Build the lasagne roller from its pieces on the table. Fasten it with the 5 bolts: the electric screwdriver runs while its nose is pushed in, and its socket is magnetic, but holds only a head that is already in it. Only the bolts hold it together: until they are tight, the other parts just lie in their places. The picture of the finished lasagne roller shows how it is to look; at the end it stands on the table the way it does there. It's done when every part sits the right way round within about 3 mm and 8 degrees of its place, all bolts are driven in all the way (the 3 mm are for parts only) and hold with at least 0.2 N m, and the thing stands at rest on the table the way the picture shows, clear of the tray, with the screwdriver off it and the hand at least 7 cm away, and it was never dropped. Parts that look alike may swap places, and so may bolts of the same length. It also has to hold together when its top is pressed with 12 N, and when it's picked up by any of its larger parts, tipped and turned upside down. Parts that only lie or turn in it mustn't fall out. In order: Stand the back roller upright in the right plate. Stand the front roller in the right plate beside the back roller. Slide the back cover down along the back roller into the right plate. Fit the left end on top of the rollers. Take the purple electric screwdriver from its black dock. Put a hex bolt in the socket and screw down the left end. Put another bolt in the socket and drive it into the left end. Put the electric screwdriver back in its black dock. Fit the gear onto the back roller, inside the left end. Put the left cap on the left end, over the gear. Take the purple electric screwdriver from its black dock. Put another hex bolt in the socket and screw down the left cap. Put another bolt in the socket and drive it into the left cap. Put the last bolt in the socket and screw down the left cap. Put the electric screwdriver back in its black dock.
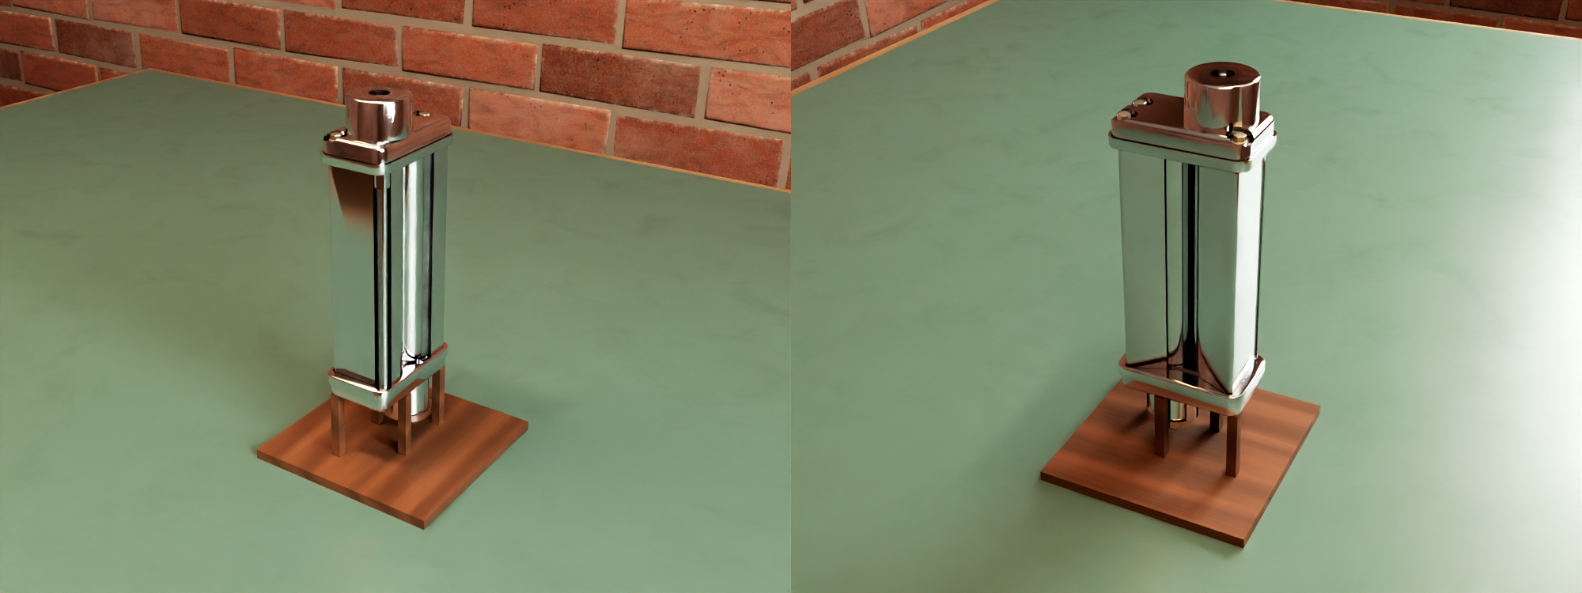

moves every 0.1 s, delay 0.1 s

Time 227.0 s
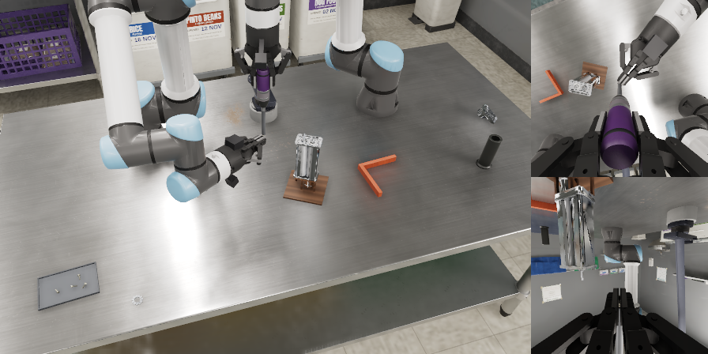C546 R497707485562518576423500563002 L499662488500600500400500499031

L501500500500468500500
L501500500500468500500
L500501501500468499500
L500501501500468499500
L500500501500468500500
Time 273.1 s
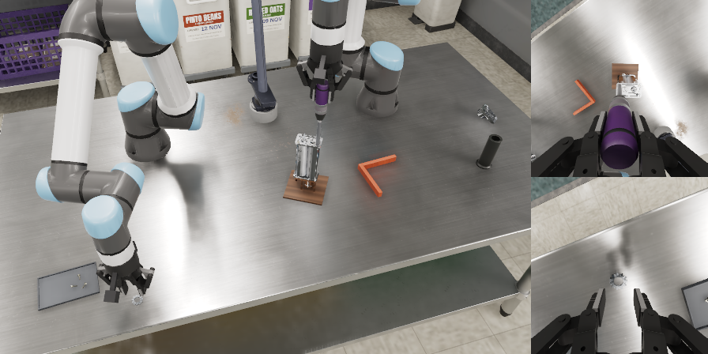C546 R419749396500600500400500509036 L536671486501600500403501524031

L500505500
hold
hold
hold
L500505500
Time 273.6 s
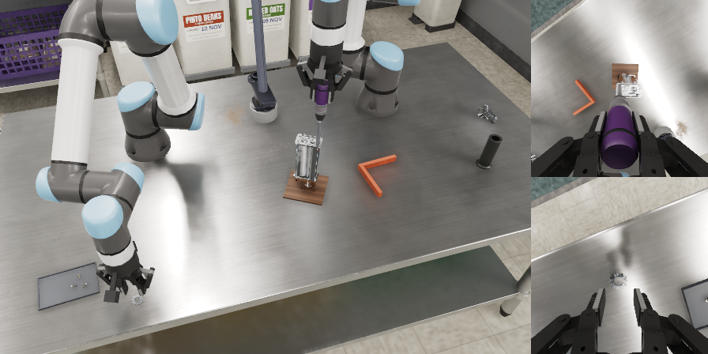C546 R419749396500600500400500509036 L536672486501600500403501524031

hold
hold
hold
hold
L500505500
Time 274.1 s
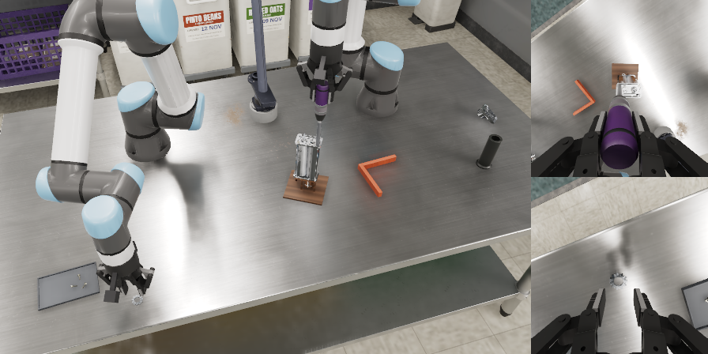C546 R419749396500600500400500509036 L536672486501600500403501524031

hold
hold
hold
hold
L500505500
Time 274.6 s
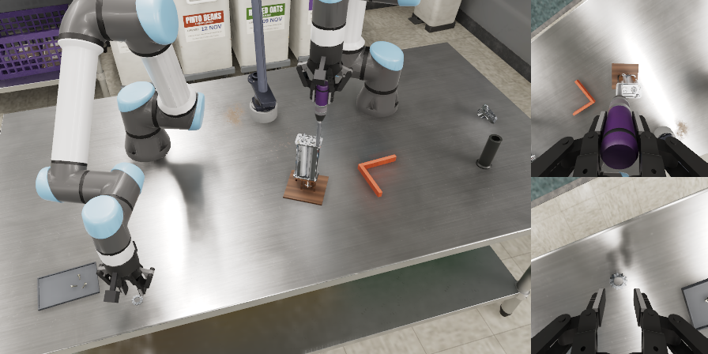C546 R419749396500600500400500509036 L536672486501600500403501524031

hold
hold
hold
L500505500
hold
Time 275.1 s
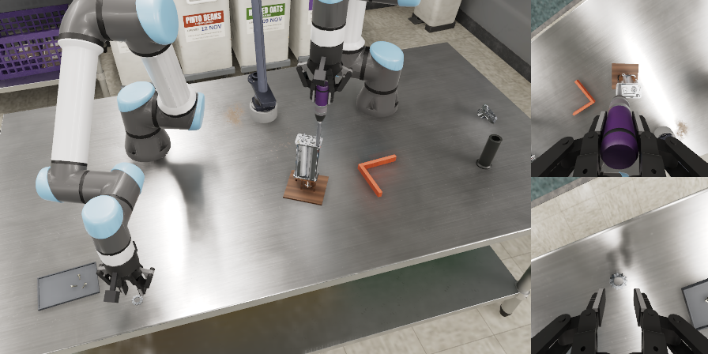C546 R419749396500600500400500509036 L536672486501600500403501524031

hold
hold
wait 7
L500504500
L500502500
L500499500
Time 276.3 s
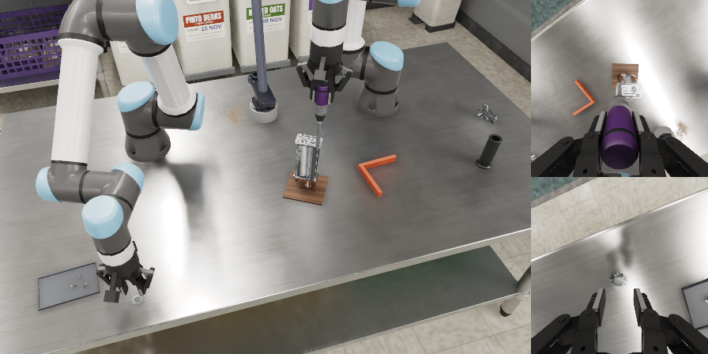C546 R419749396500600500400500509036 L536672486501600500403501524031

L500495500
L500488500
L501479501
L503473501
L506472501
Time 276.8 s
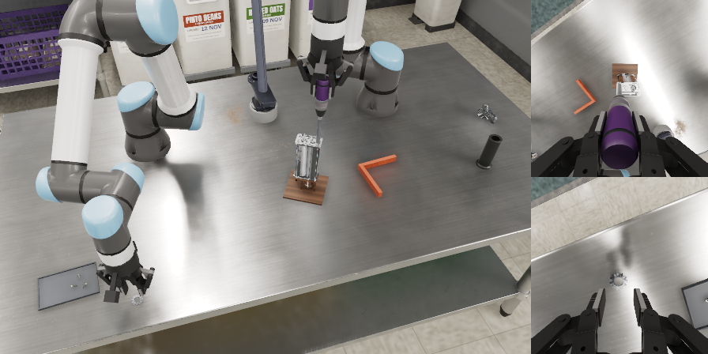C546 R419749396500600500400500509036 L536667486501600500403501524031

L514478503500499500500
L523486505500497500500
L534495507500496500500
L541503508500496500500
L546507509500495500500
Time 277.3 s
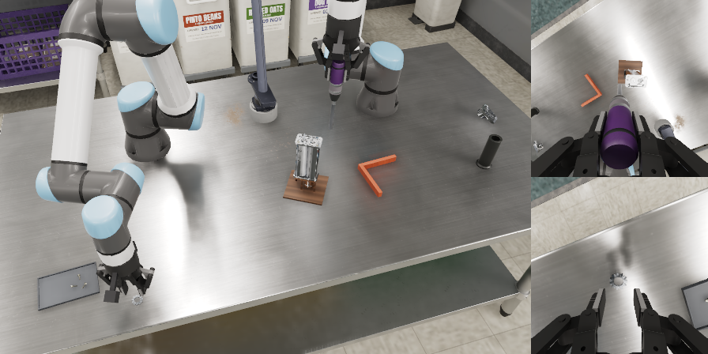C546 R419749396500600500400500509036 L546658488500600499402500521031

L548508510500495499500
L548508510500495499500
L547509510500495499500
L547509510500494499500
L549509510500494499500
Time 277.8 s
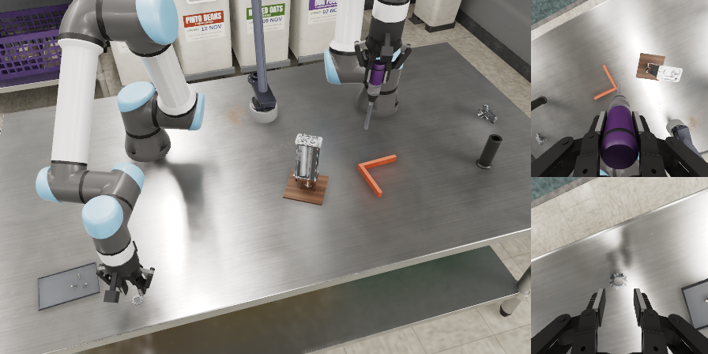C546 R419749396500600500400500509036 L572662493500600499401500512031

L548509510500495499500
L547508510500495499500
L548509510500495499500
L548509510501495499500
L548510510501494499500
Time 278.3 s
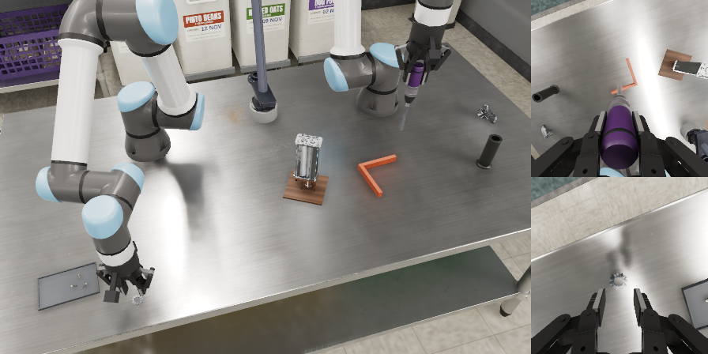C546 R419749396501600500400501509036 L598668499500600499400500502031

L548509510500494499500
L548509510500495499500
L549509510500495499500
L549509510500495499500
L548509510500495499500
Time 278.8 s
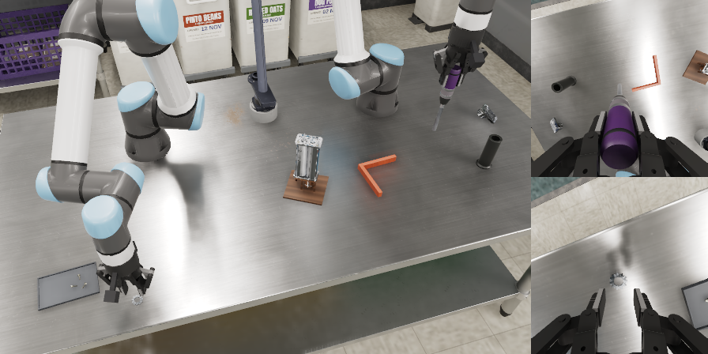C546 R419749396500600500400500509036 L625673505500600499400499492031

L548509510501495499500
L548508510501494499500
L547508510500494499500
L548510510500495499500
L548510509500495499500
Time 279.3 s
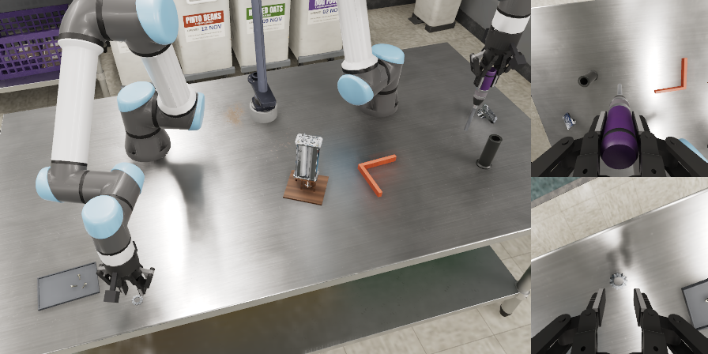C546 R419749396500600500400500509036 L650679510500600499402500481031

L547510508500495500500
L540514507500496499500
L532520506500497499500
L521527504500498499500
L512533501
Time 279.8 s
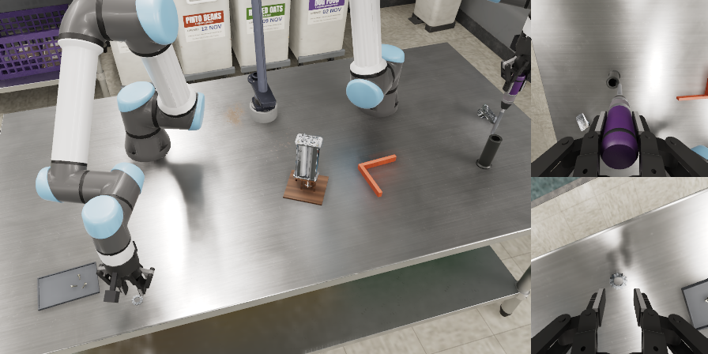C546 R419749396500600500400500509036 L673686515500600499404500474031

L505538500500499499500
L501538500
L500536500
L500532499
L499524499
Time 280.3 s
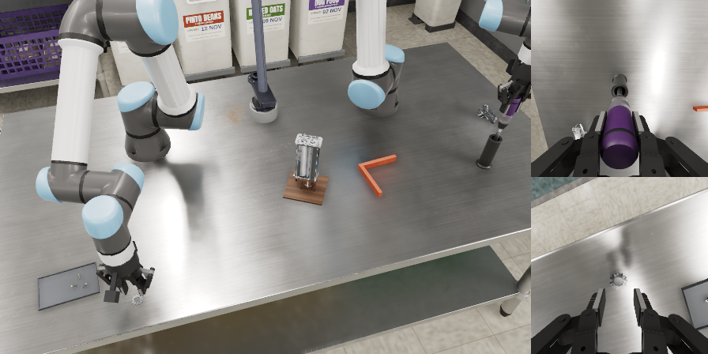C546 R419749396500600500400500509036 L677706516500600499404500472031

L499518500
L499512500
L499507500
hold
hold
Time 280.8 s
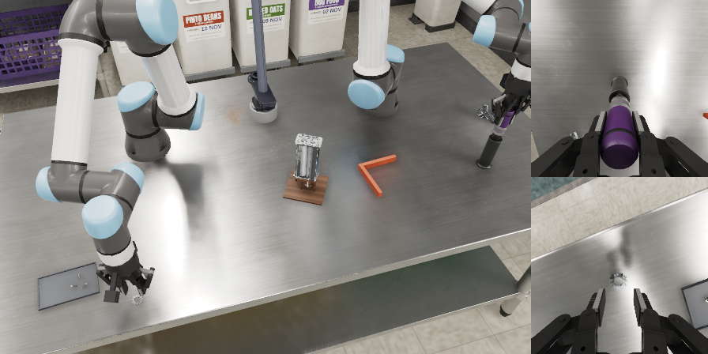C546 R419749396500600500400500509036 L676716515500600499404500472031

hold
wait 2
L500501500
L500503500
L500503500
L500503500
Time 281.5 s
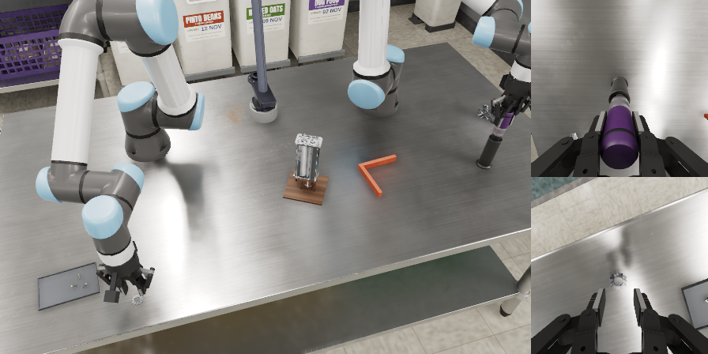C546 R419749396500600500400500509036 L676717515501600499404500472031

L500503500
L500503500
L500503500
L500499500
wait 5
L500500500500500500518
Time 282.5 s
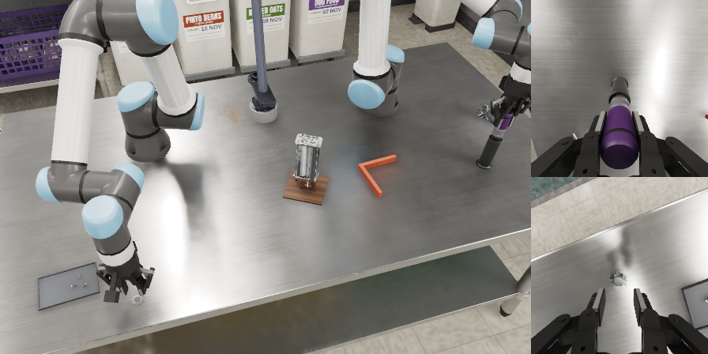C546 R419749396500600500400500509036 L676717515501600499404500472031

hold
hold
hold
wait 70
R500500500500502500500
R500500500500504500500
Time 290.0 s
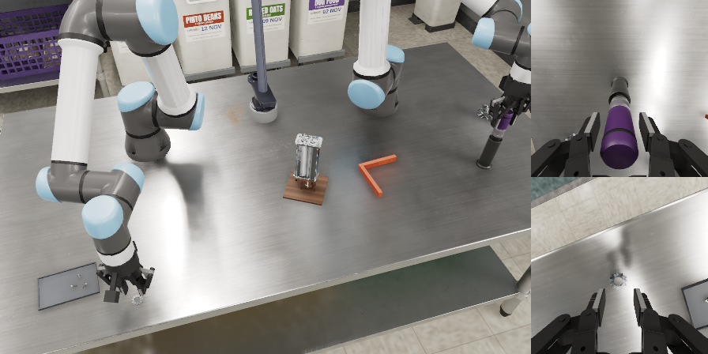C546 R419749396500600500400500509036 L676717515501600499404500472050

R500501500500507500500
R500501500500511500500
R500501500500515500500
R500501499500517500500
R500502499500519500500
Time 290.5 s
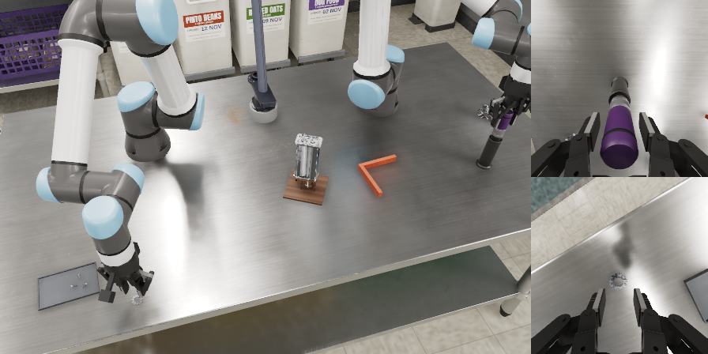C546 R419750396500600500403500526036 L676717515501600499404500472050

R500502500500519500500
R499501500500519500500
R499501500500519500500
R500501500500519500500
R500502500500518500500
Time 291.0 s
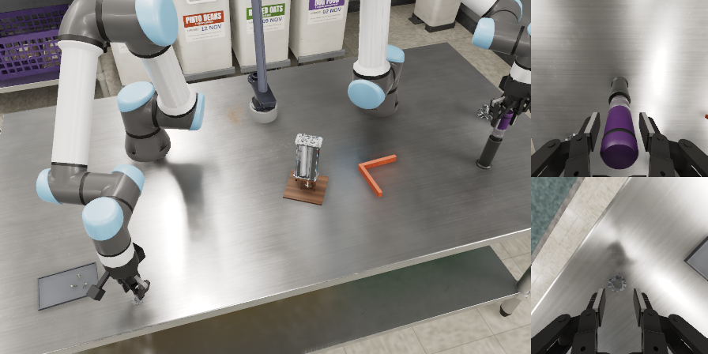C546 R419750396500600500419500558036 L676717515501600499404500472050

R500502500500519500500
R500502500500519500500
R500501499500519500500
R500501499500518500500
R500501500500519500500
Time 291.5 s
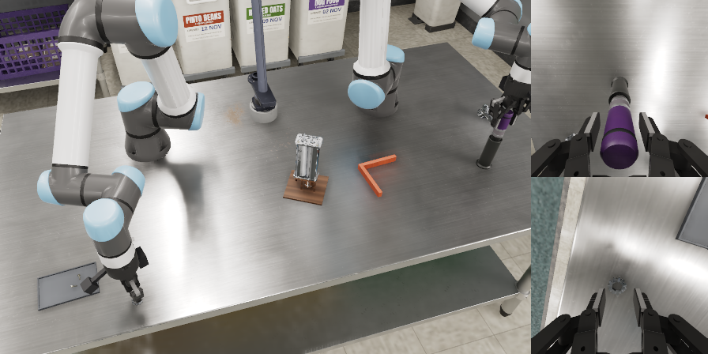C546 R419751396500600500445500583036 L676717515501600499404500472050

R500502500500519500500
R500502500500519500500
R500501500500518500500
R500501500500518500500
R499502500500519500500
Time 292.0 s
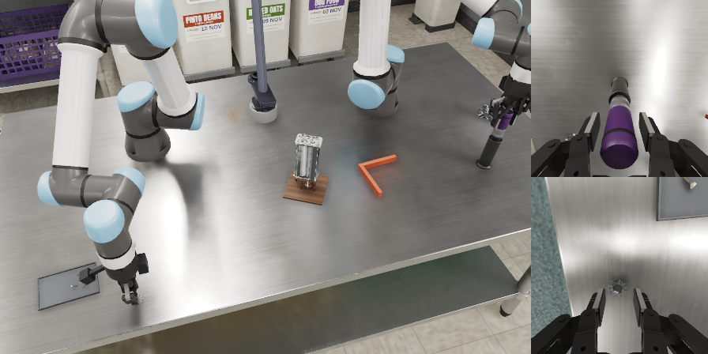C546 R419752395500600500477500597036 L676717515501600499404500472050

R499502499500519500500
R500501499500519500500
R500501499500519500500
R500502500500519500500
R500503500500517500500
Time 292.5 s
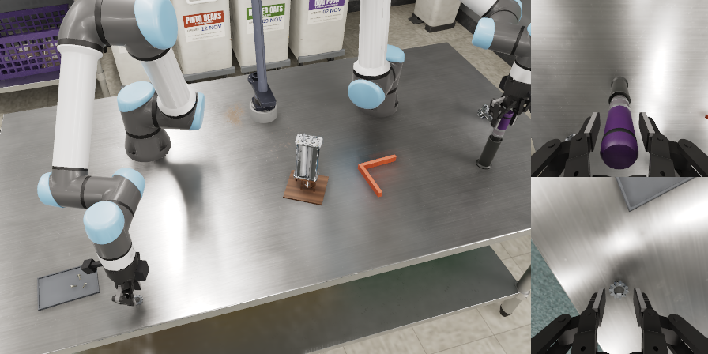C546 R419753395500600500514500599036 L676717515501600499404500472050

R500504500500515500500
R500506500500512500500
R500507500500508500500
R500506500500504500500
R500505500
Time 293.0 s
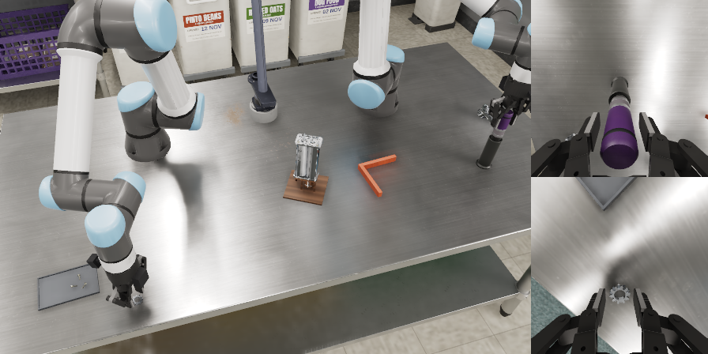C546 R419756395500600500539500592036 L676717515501600499404500472050

R500503500
R500502500
hold
hold
R500500500500500500489
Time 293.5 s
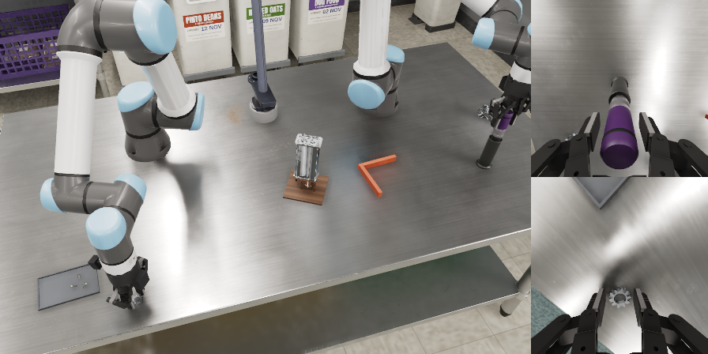C546 R419757395500600500540500592036 L676717515501600499404500472050

hold
hold
hold
hold
hold
hold
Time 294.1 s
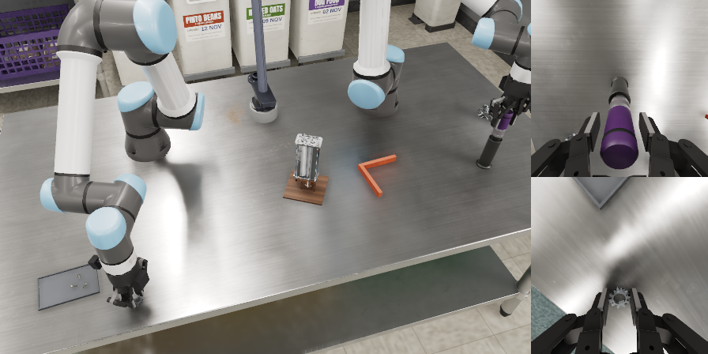C546 R419757395500600500540500592027 L676717515501600499404500472050

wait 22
R500500500
R500497500 L500497500
R500493500 L500492500
R501484500 L500484500
R501475500 L500478500
R503467502500497500500 L501473501500498500500
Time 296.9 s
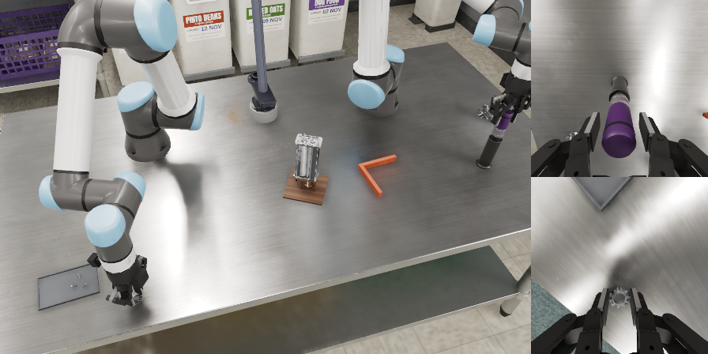C546 R419754395500600500540500592027 L676714515501600499404500472050

R507465507500493500500 L501472503500495500504
R515465513500488500500 L502475506500489500500
R522468519500482500500 L503480509500483500500
R528474526501476500500 L505488512499477500500
R533478530501473500500 L506494515499472500500
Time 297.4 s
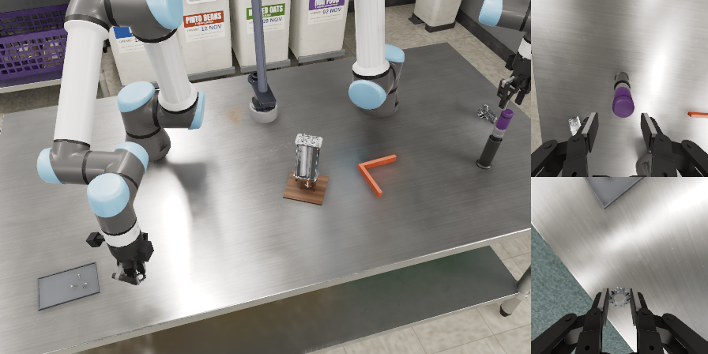C546 R425736400500600499522501597027 L677700518501600499410501457054

R536480531500471500500 L505501516499470500500
R537481532500470500500 L506503516499469500500
R538482533501469500500 L506504516498468500500
R538482533501469500500 L506506516498468499500
R537482533501470500500 L507506517498468499500
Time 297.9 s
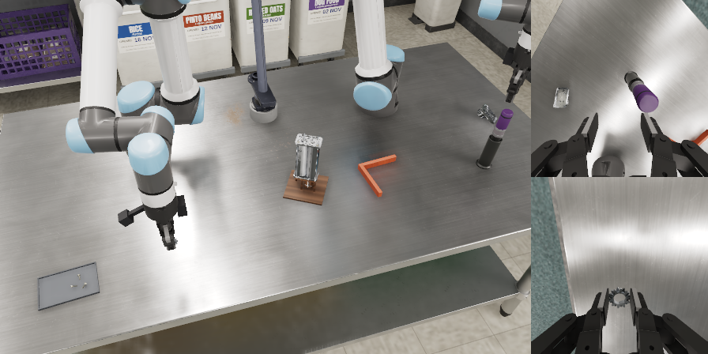C546 R444725418500600499468501595027 L680700527503600497447499415054

R536483531501470500500 L506507517498469500500
R537483532501469500500 L506508517498469500500
R537484533501469500500 L506509517499468500500
R538484533501469499500 L507510517498468500500
R538485533501470499500 L506510516497469500500
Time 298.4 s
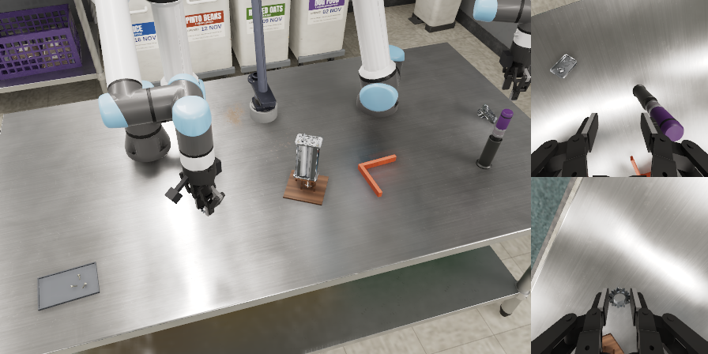C546 R465715436499600499421500561027 L684704536505600496506496400054

R538484533501469499500 L506511517497468500500
R538486532501469500500 L506512517498468500500
R538487533501469500500 L506513516497468500500
R538487532500469499500 L506512516497469500500
R538487532500469499500 L507513517497469501500
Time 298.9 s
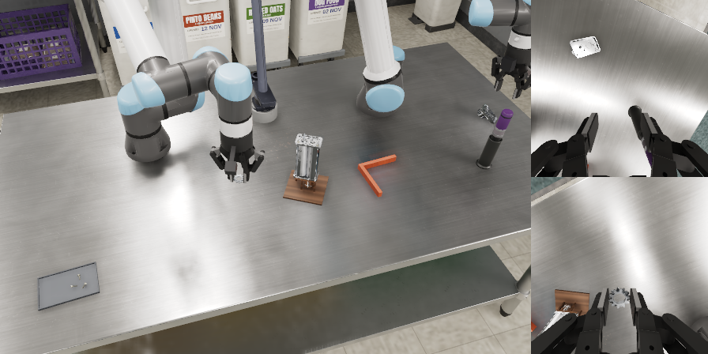C546 R485707454499600500400499506027 L687711545508600494562491422054

R538487533501469500500 L507514517497469501500
R539488533501469500500 L506515516496468501500
R540489533501468499500 L506515516496468500500
R539490534501468499500 L505517517497469501500
R538490533501469499500 L505517517497469501500
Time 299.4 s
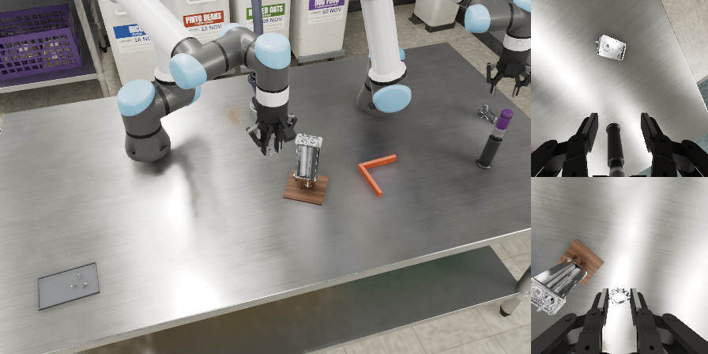C546 R506700472499600500414499449027 L691718554510599493595488471054

R537493532501470500500 L506517517496469501500
R535497531501472500500 L506518517495468501500
R528502525500478499500 L506520517495468501500
R519505518500484499500 L506521516496469501500
R511507510501490499500 L506522516496469501500
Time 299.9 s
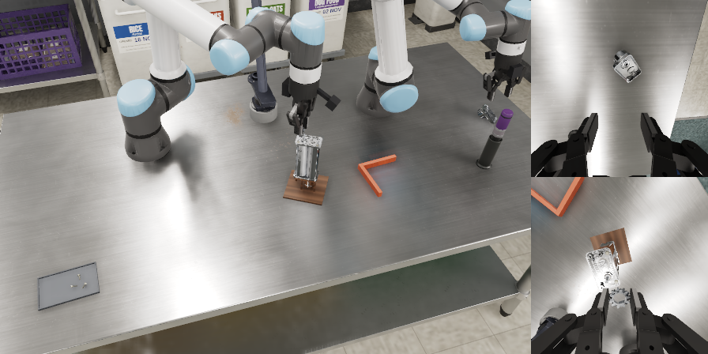C546 R525697488499600500452499412027 L694728563512599491595491531054

R505506504 L505524516496469501500
R502503501 L505525515496472501500
R500501500500500500500 L505522513496476501500
L503518509497483501500
L502512505499489500500
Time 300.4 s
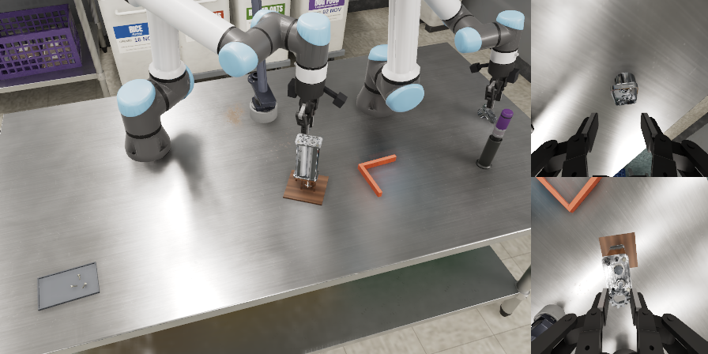C546 R528700491500600500460500408027 L697741571514599490565498576054

L501507503499494500500
hold
hold
hold
hold
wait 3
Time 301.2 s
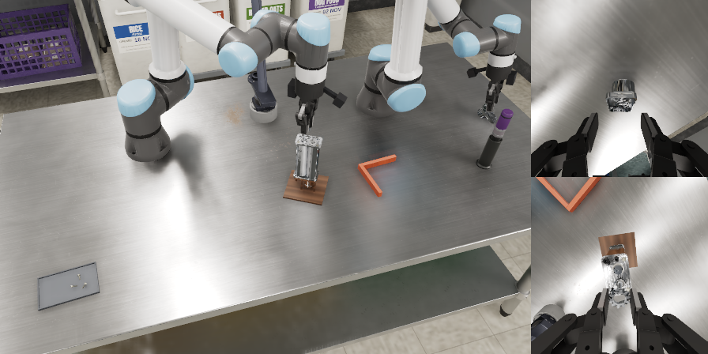C546 R528700491500600500460500408027 L698744573515598490557500582054

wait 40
R500501500
R500502500499501499500
R500504500498502499500
R500505499497503499500
R499507499498502499500
R499508500498502499500
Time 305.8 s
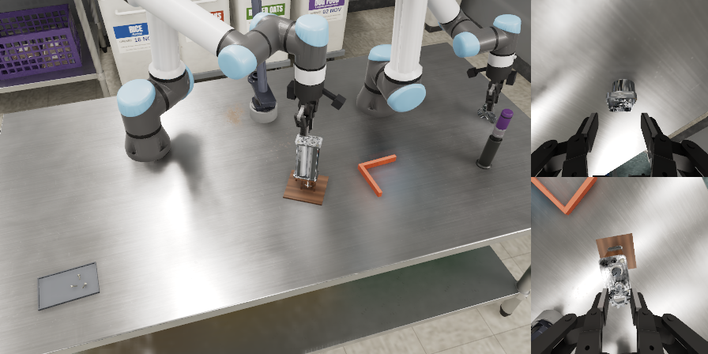C546 R528702491501600497457498410027 L698744573515598490557500582054

R500509500
R501508500
R500508500
R500506500
R500505500
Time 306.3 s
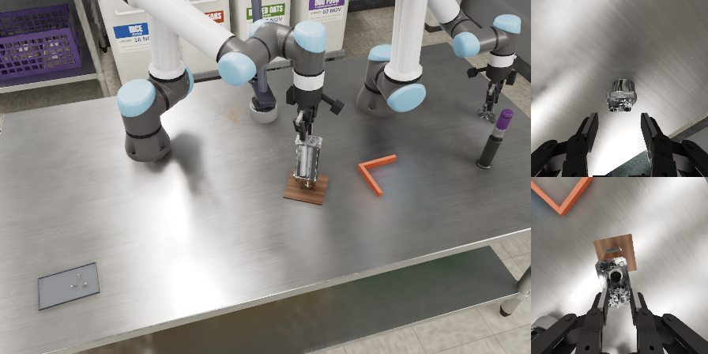C546 R528706491502600496456497410027 L698744573515598490557500582054

R500503500
hold
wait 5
R500501500
hold
R501502500
